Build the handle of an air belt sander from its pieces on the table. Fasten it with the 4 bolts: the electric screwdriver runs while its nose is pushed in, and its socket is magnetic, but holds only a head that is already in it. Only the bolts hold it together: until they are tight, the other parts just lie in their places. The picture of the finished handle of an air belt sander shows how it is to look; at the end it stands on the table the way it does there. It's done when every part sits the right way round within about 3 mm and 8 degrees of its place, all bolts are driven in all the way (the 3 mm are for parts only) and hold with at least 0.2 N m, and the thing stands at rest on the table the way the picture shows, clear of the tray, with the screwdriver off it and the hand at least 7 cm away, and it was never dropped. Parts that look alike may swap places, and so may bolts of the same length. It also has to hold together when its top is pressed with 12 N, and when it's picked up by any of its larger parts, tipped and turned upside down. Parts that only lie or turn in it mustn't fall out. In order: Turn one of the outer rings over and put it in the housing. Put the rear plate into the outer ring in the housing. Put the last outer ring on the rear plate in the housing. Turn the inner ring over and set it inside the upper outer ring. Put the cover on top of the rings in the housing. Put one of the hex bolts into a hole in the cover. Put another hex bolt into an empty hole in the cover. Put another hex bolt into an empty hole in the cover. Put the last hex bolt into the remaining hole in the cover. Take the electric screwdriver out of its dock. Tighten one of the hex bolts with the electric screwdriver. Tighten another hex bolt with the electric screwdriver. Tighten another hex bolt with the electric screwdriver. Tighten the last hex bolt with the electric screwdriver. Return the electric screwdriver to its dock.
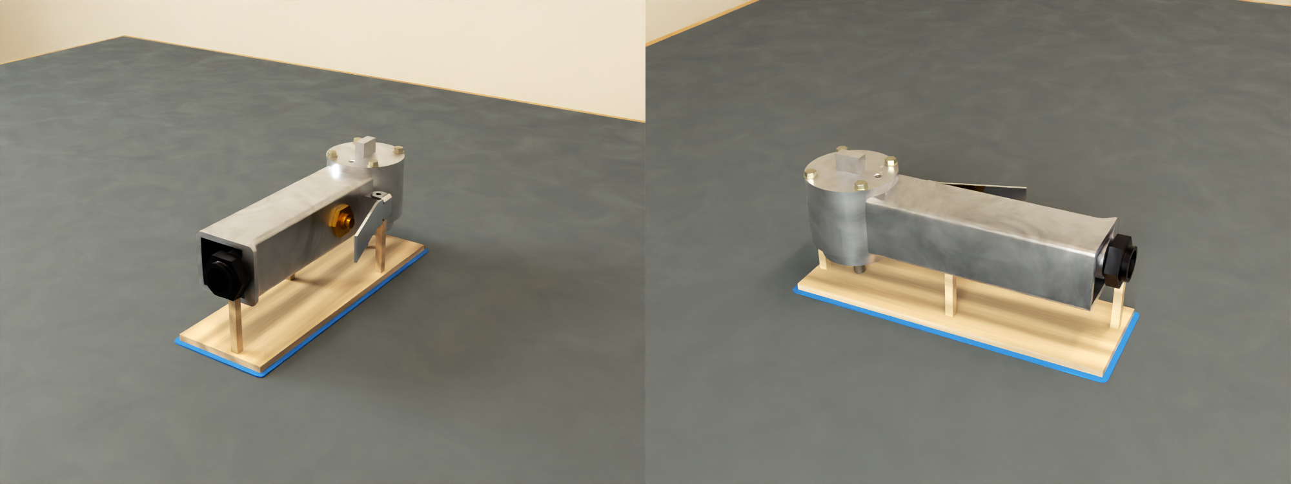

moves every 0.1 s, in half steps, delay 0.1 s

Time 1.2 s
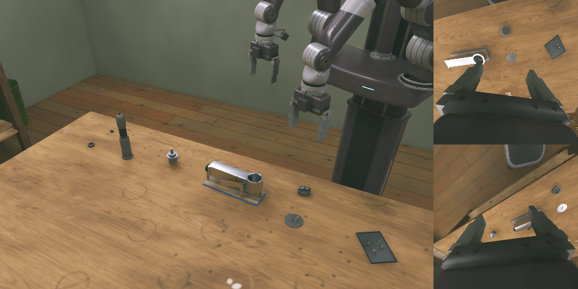C534 R540632552500600500566500425094e577519572 L566641472500600500566500425094e613536492

R502498500 L502498500
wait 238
B500499500
B501495502
B503489504
B505482506
B506475508
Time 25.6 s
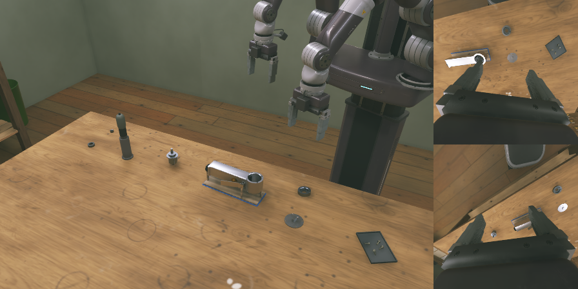C534 R538631553500600500567500426094e575519573 L565641473500600500566500425094e611536493

B508469510
R498500506 B509463513
B511457515
B512451516
B513447518
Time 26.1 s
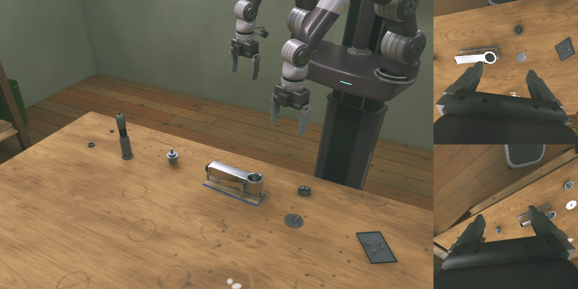C534 R521632560500600500570500429094e558519580 L551641481500600500570500428094e598536503

B515443520
B516439521
B517437521
B517435522
B517433523
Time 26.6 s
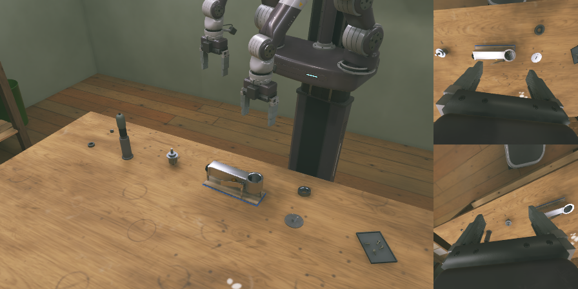C534 R492632569500600500576500435094e529519592 L529641493500600500575500434094e575536518

B518432523
B518431523
B518433523
B517434523
B517436522
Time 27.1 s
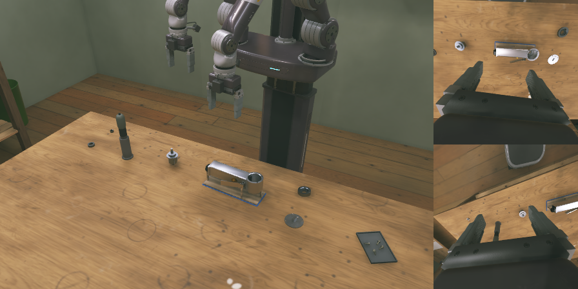C534 R458632577500600500581500442094e494519603 L502641504500600500581500441094e546536533

B516438521
B515442519
B514446518
B513451517
B511456515
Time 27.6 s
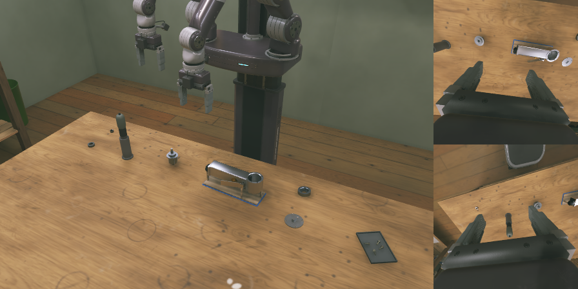C534 R429632581500600500585500448094e462519610 L478641512500600500585500448094e519536544

B509462513
L506498502 B508467511
B507473509
B505480507
B503487504
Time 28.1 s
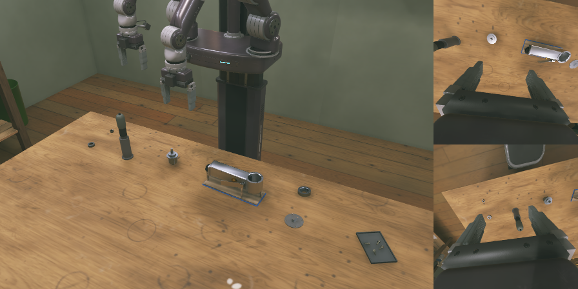C534 R413632582500600500588500452094e442519613 L465641515500600500587500451094e503536549

B502494502
hold
hold
hold
hold
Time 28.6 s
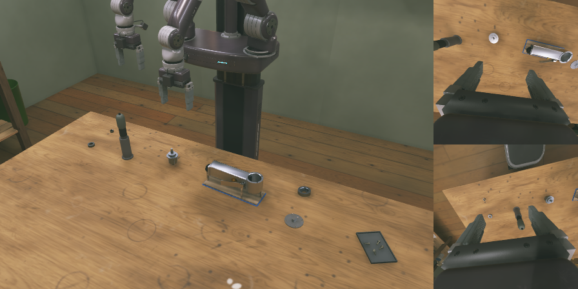C534 R411632582500600500588500452094e439519613 L464641515500600500588500452094e500536550

hold
hold
hold
hold
hold
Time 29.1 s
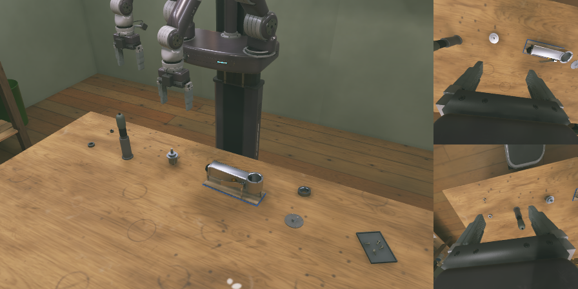C534 R411632582500600500588500452094e439519613 L463641515500600500588500452094e500536550

hold
hold
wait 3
R504500500500500500460 L504500502
R510506493500496500460 L512502501500498500500
R515516485500490500460 L526506499
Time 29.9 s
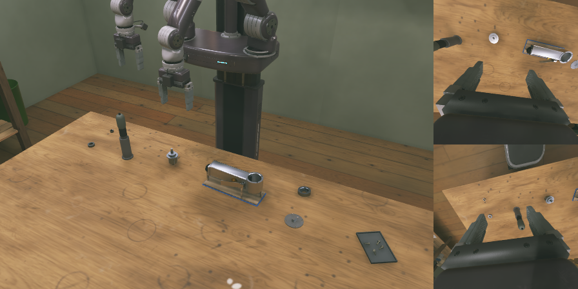C534 R411632581500600500588500453071e439519613 L464641515500600500588500452094e500536550

R525530475500484500486 L544512498500494500500
R536540462500480500500 L562520497500490500500
R545552450498474500500 L582526494500488500500
R549558441498470500500 L594528491500486500500
R553560439498470500500 L598528493500484500500
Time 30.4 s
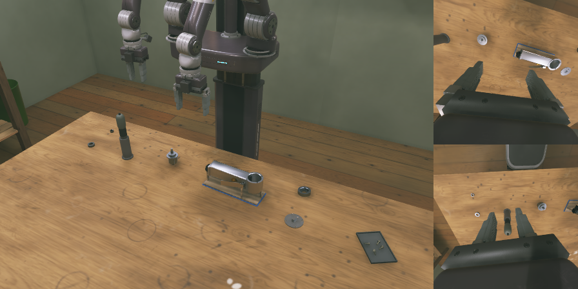C534 R420644571500600501596500471042e437524602 L480647514500600500591500460094e506535548

R553558439498472500500 L594528495500482498500
R553560441498472500500 L594528495500482498500
R553562441496474498500 L596528495498480498500
R553562439496476498500 L598528497498478498500
R553562441498476500500 L598528497500476498500
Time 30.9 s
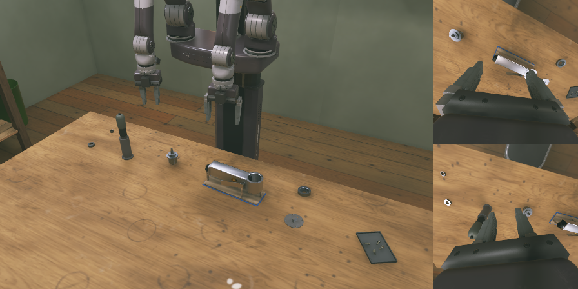C534 R434661554500600501600500496042e441538581 L506655512500600500597500476094e518535542

R551560443498478500500 L596528495500474498500
R551560443498480498500 L596528495500474498500
R549560443498480498500 L594530493500474498500
R547558445498482498500 L594532493500474498500
R540556452496486500500 L594528493498474498500
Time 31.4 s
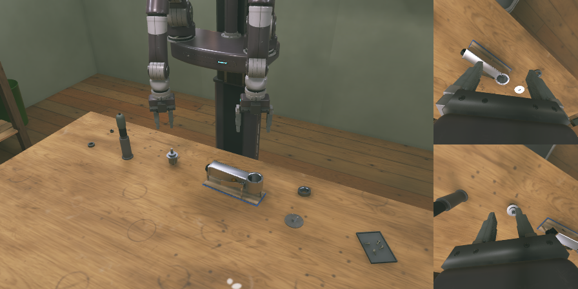C534 R448678537500600501599500516042e450555566 L532664509499600500600501501094e533540534

R528554464496490500500 L596526495498474498500
R517546479 L594526495500474498500
R507536490498498498500 L590526497500476498500
R500522496 L580522498500480498500
R498512500 L566518498500484498500
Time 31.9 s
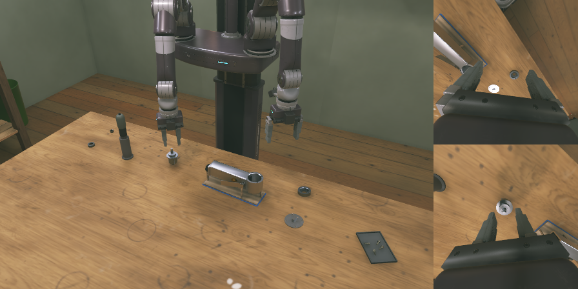C534 R453691530500600500597500522042e454570559 L558672507499600500597501525094e552547529

L546512498498488498500
R500500502 L528508499498494498500
L514502501500498498500
hold
hold
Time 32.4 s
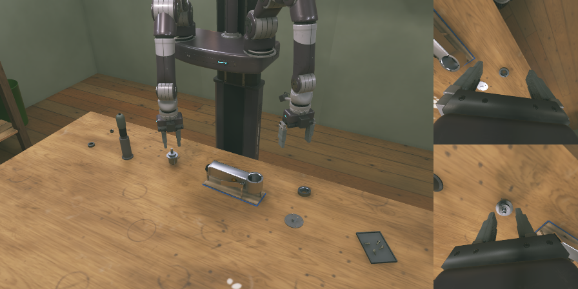C534 R453693530500600500597500522042e454572559 L567675507499600500595501532094e560551528

hold
hold
hold
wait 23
R498498502500500500494
R498504502
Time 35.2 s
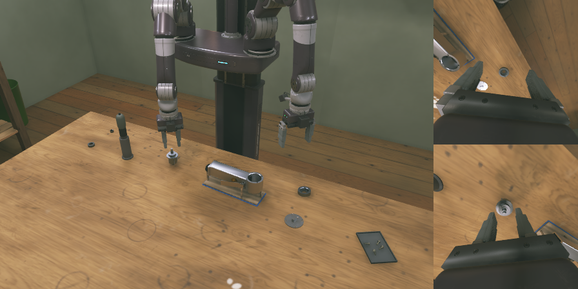C534 R453693530500600500597500522042e454572559 L567675507500600500595500532094e560551528

R498512500
R498522500
R496532498
R496534500
R498526500
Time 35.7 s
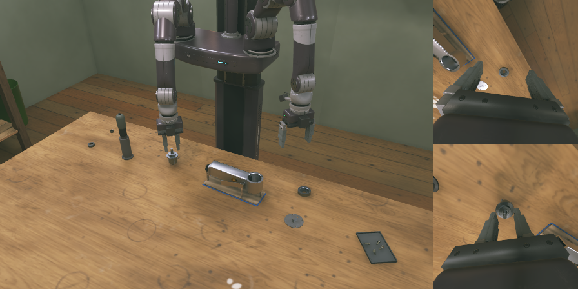C534 R453698529500600500597500522036e454577558 L567675507500600500595500532094e560551528

R498518500
R500512502
R500506502
R500502502
R500500502
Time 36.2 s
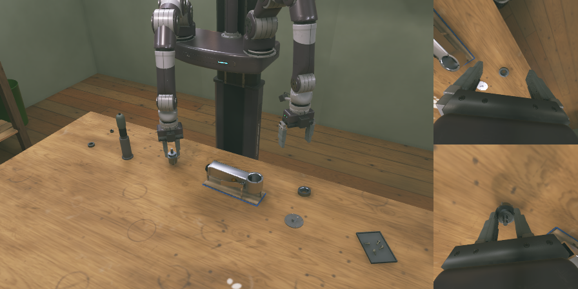C534 R453703529500600500597500522036e454582557 L567675507500600500595500532094e560551528

R500500502500500500464
hold
hold
hold
hold
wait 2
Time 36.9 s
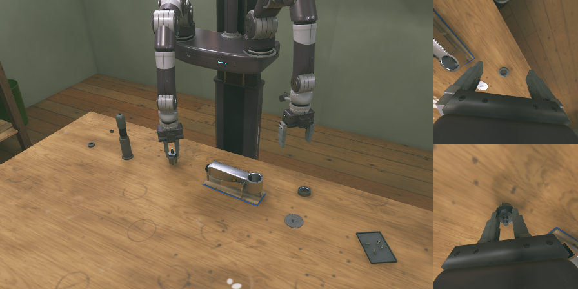C534 R453703529500600500597500522030e454582557 L567675507500600500595500532094e560551528

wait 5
Re499496488
hold
Re499496488
Le496506506
hold
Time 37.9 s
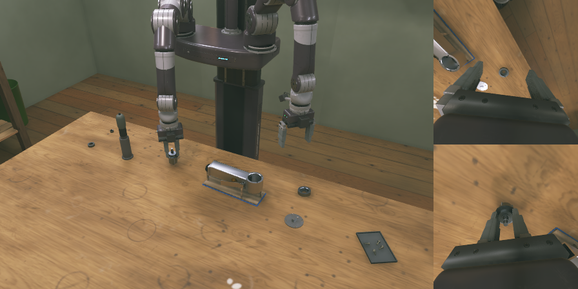C534 R453703529500600501597500522030e454581554 L567674507500600500595500532094e561550526

hold
hold
R498496502 L496498502500500500460
R498488502 L488496501496498498460
R498476502 L472490497490500497460
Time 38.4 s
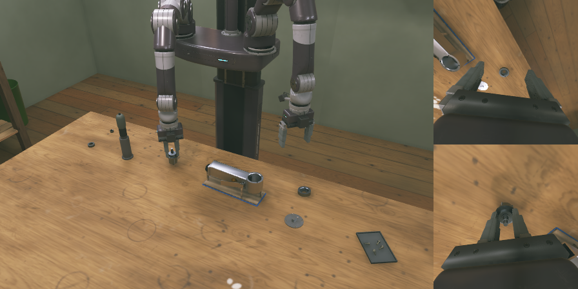C534 R453703529500600500597500522030e454581554 L567674506500600499595500532074e560551528

R500460504 L456484492482504495464
R498448506498494500500 L443480485472510493500
R496444504494484500500 L431476474462518494500e445486525
R494446502488472503500e498446508 L420472468454524494500
R490452503482458505500 L418468468450526497500e447496521
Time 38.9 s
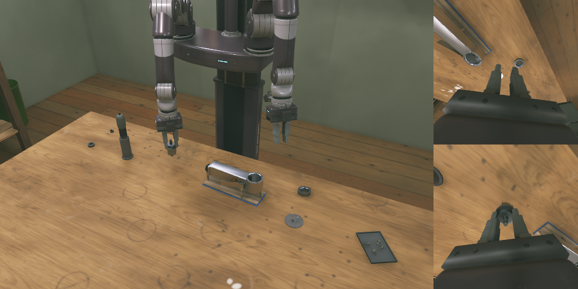C534 R452692529500600496595502531030e453571557 L552670501504596474597502522022e549547531

R488460501480454505500 L432472472456522500500
R492478506486466505500 L457484486474514503500
R498482500492478502500 L474486493486510503500
R498488502494482504500 L480492495490508503500
R494488502492484506500 L482494497490506505500
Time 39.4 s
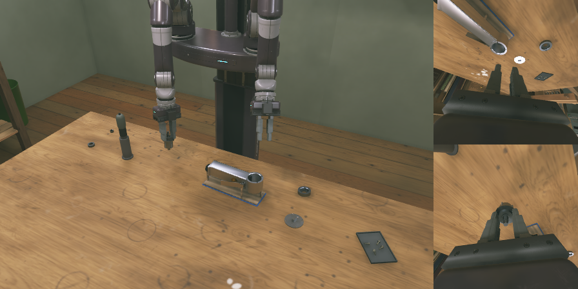C534 R450684529499598483580511559030e452561559 L538665496498585448600506506022e540547535

R494488504492484506500 L480492497490506505500
R494486504492484506500 L480490499492508504500
R496488504492482504500 L480490499492508504500
R494484502486474507500 L470488500490510509500
R490472503477460515500 L446482507493518520500
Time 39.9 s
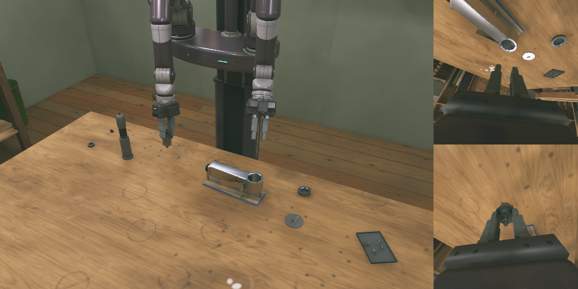C534 R449681529498597475568520571030e452559561 L532663495490581442599511498022e538547535

R488462503467454522500e492482506 L429476516498526532500
R486462503461458524500 L425476524506530540500e522494493
R486464503463460522500 L427478528512532541500
R488464505469458516500 L430478532516534541500
R492460504476452509500 L428474534518534541500
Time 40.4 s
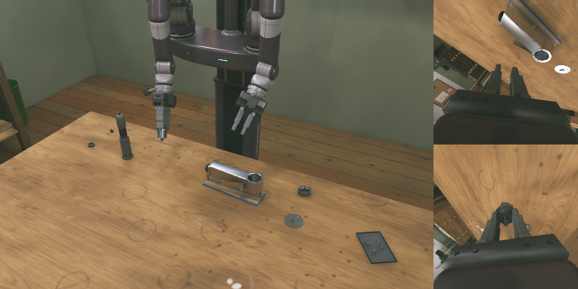C534 R446672529496583444528555579030e449555564 L514657500452574452588542476022e541546534

R494460508484446505500 L430472536520534541500
R495460512488440501500 L430472536522534541500
R493458512486436499500 L434474538524534539500
R491456515482434497500 L434472538524534537500
R491456515476438497500 L434470538526534537500
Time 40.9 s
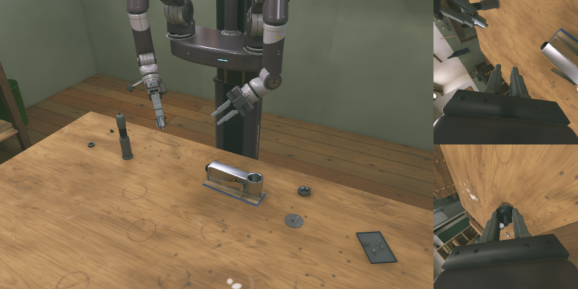C534 R445661532529573438483567572030e432550571 L494650509418556487557575466022e543549527

R491456513472444493500 L436472537528534537500
R493456512469450486500 L438472537528534535500
R493456514469460478500 L438472535528532533500
R493458514470468470500 L438470535530532532500
R493460514474472461500 L442470537530530530500
